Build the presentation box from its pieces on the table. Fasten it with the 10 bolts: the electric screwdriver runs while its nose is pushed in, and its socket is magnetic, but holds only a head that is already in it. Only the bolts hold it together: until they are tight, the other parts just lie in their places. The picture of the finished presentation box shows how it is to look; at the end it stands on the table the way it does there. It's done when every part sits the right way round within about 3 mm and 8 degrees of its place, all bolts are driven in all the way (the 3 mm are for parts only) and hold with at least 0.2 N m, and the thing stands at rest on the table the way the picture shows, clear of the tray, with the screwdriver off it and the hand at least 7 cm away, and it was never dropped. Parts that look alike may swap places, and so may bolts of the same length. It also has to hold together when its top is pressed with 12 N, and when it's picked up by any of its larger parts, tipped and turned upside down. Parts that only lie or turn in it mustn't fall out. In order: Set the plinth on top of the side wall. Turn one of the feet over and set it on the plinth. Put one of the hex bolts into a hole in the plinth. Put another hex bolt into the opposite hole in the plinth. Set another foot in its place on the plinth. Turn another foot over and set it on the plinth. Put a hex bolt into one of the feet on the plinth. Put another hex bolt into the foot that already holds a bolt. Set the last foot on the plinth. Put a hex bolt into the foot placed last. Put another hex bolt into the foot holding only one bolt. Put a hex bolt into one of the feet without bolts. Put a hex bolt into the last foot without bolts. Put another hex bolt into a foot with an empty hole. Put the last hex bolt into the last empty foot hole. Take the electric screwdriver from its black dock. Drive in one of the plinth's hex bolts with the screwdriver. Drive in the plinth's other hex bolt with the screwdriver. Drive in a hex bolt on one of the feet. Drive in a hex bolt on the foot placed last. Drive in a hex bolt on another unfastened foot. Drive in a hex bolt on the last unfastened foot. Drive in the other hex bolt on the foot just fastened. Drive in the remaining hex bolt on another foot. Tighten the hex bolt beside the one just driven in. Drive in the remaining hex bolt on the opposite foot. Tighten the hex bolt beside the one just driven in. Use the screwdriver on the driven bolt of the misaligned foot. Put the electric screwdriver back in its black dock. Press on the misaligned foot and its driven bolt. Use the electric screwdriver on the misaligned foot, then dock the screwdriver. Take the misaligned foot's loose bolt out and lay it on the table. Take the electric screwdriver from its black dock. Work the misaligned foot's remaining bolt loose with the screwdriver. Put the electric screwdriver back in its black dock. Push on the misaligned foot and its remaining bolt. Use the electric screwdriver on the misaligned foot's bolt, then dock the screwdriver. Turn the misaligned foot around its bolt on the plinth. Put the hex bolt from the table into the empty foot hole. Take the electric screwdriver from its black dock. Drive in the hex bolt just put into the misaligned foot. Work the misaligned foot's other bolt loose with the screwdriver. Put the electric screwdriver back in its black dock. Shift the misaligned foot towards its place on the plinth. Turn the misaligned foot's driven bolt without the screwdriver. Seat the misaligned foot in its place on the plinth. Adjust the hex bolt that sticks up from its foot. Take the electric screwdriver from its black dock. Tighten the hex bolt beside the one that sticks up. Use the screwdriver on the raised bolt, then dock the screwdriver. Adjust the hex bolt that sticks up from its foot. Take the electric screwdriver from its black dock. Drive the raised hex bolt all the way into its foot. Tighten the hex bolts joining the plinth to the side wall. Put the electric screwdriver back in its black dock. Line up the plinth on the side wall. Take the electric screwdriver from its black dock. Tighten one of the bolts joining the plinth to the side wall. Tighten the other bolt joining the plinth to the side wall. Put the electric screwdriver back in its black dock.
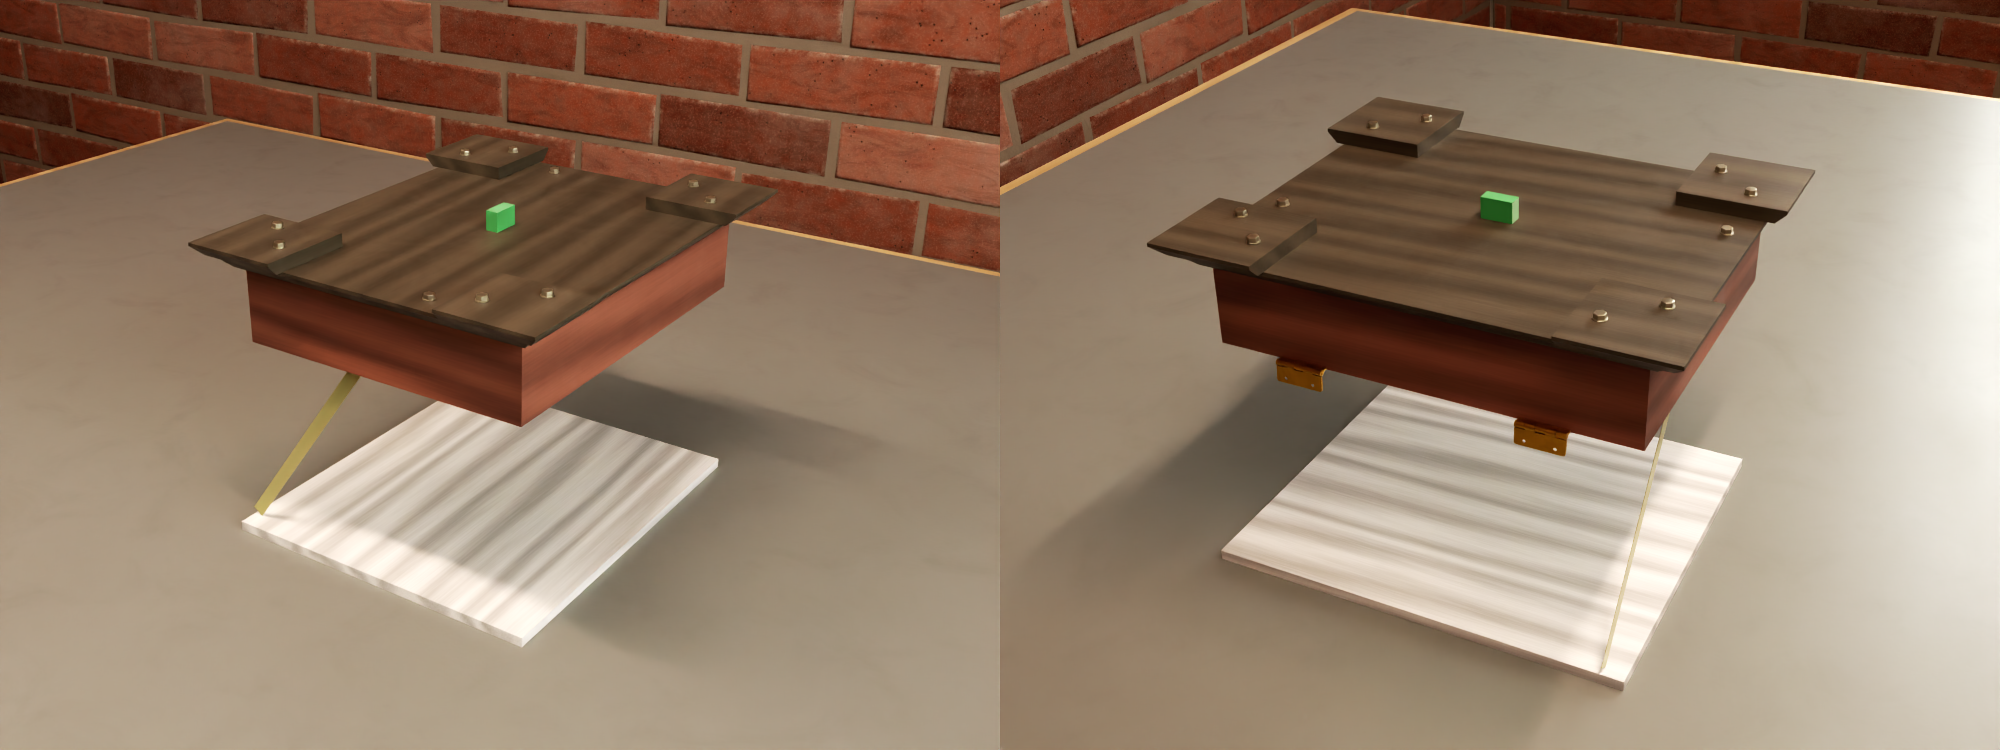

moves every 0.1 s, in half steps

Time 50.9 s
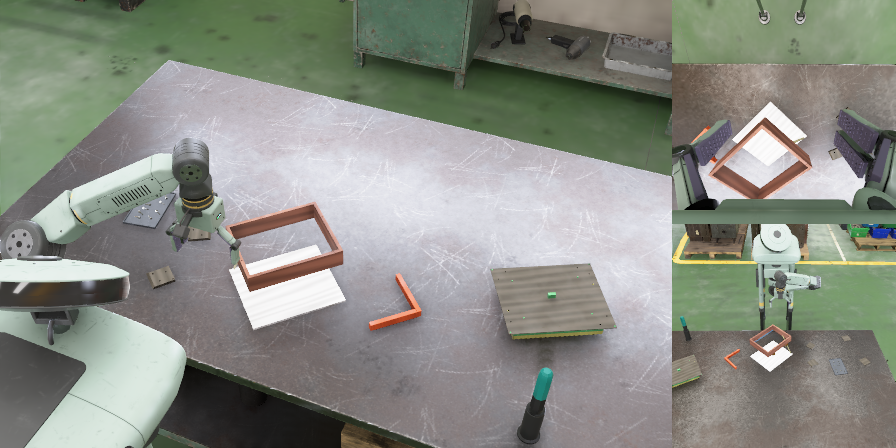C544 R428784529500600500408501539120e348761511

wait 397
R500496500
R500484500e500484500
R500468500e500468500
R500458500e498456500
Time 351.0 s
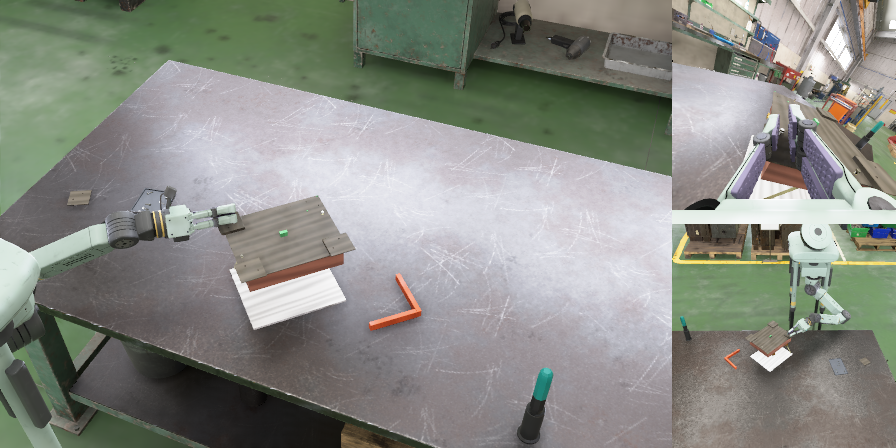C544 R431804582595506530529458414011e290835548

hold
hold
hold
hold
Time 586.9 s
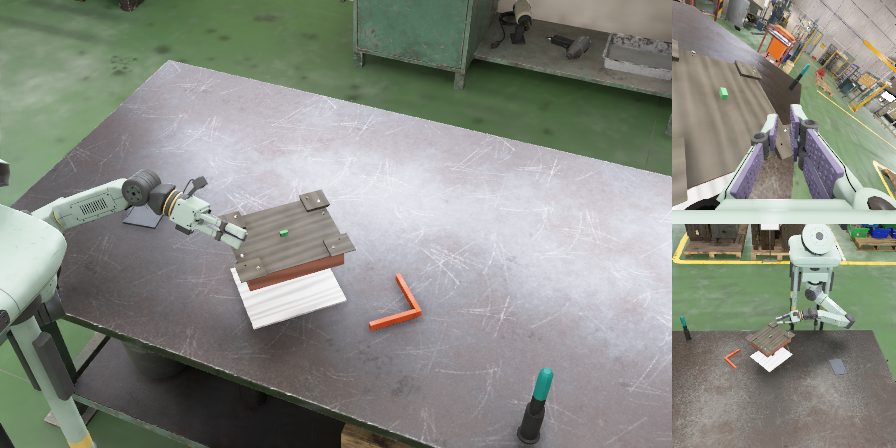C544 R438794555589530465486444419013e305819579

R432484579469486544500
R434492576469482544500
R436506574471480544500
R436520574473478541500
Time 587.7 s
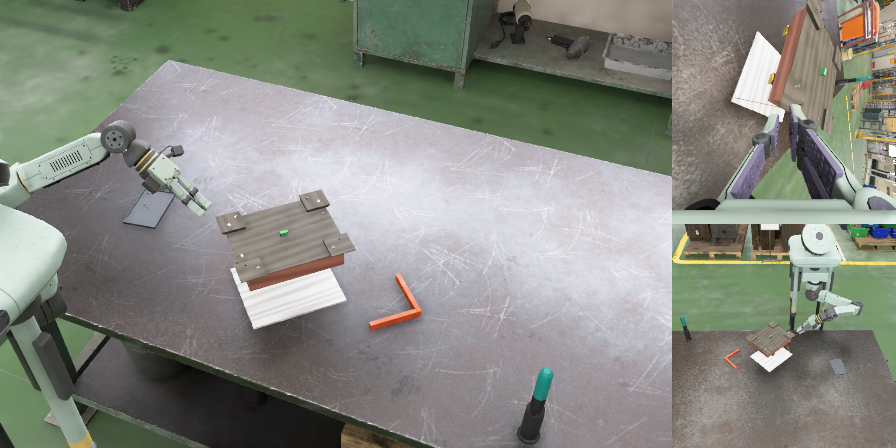C544 R412803586570566471549427452013e289794575

R439554569480468540500
R439552569482466540500
R437552570484464539500
R437550572484462539500
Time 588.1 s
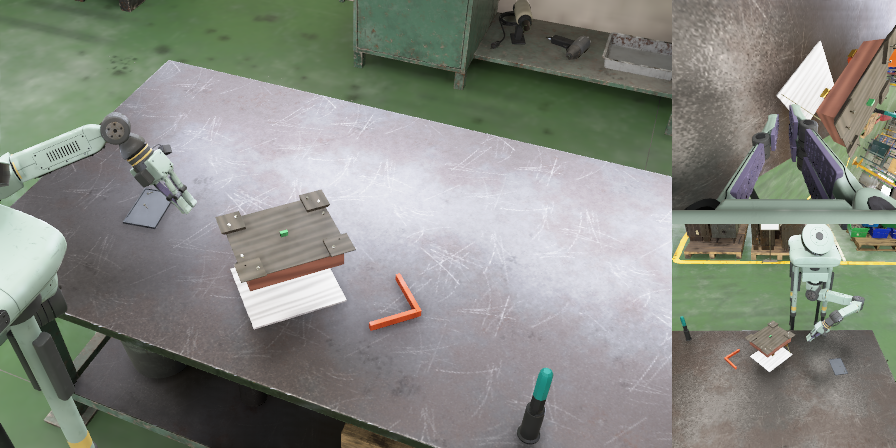C544 R399814600556580477576440477013e286785573

R435552572486460539500
R437550572488460539500
R437550572492458536500e513464504
R439550571494456536500
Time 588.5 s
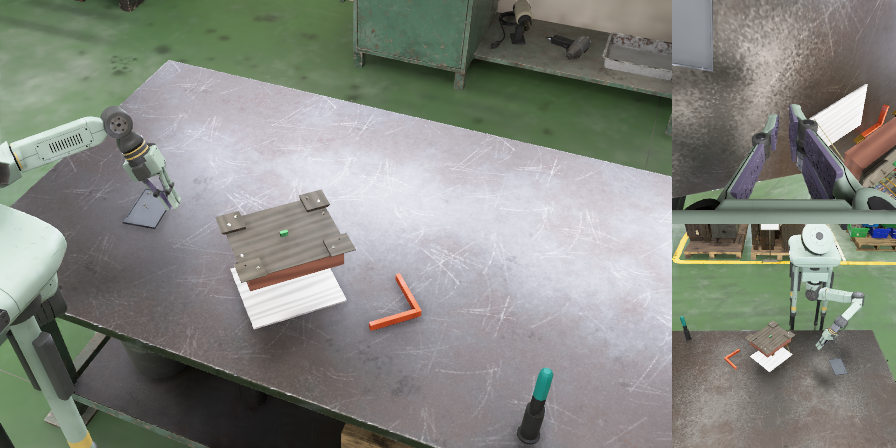C544 R386825616539591484592462506013e288776573

R437550572496456535500
R437550570498456535500
R437548570500456533500
R437550572501454530500
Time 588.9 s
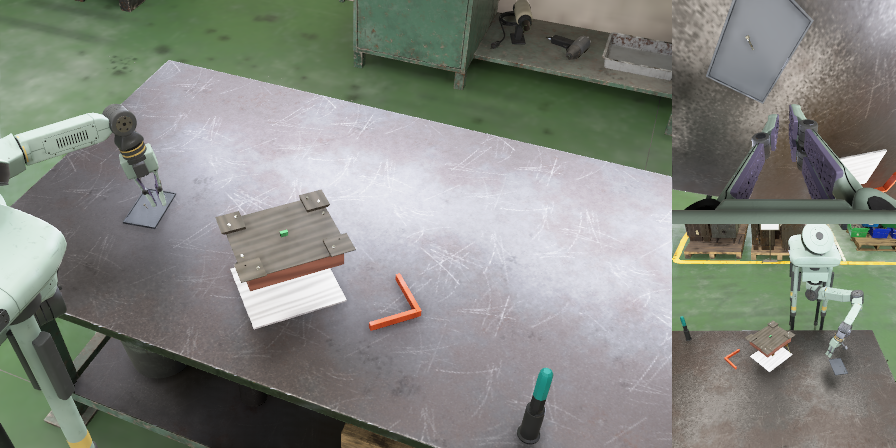C544 R373835630520598491592484537013e292770575

R441550571505454530500
R444548566507458529500
R456540552506466523500
R464534541505472517500
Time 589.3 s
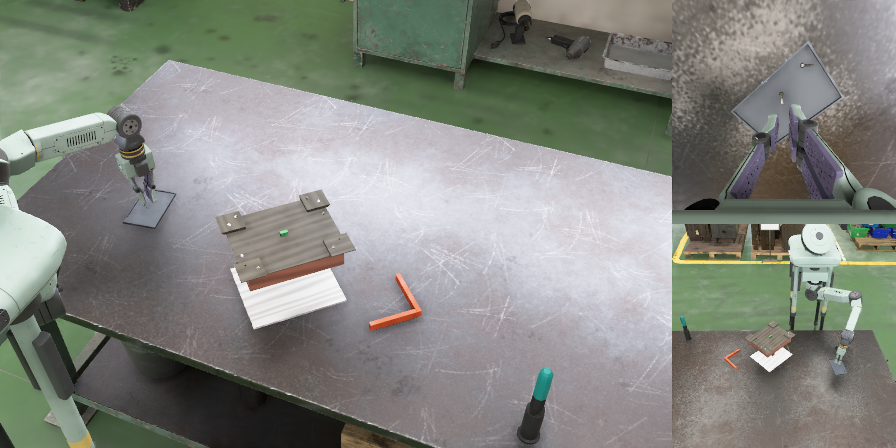C544 R363843642505600497581497559013e299769578

R478524524504482511500
R490516512503492506500
R499508504502498502500
hold
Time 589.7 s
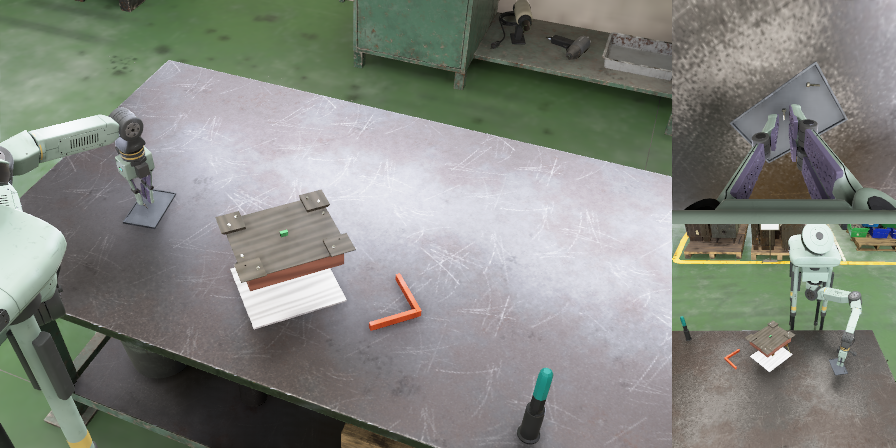C544 R360847645500600499576500565013e301769579

hold
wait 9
R500502500500500500503
R498506500
R498512500
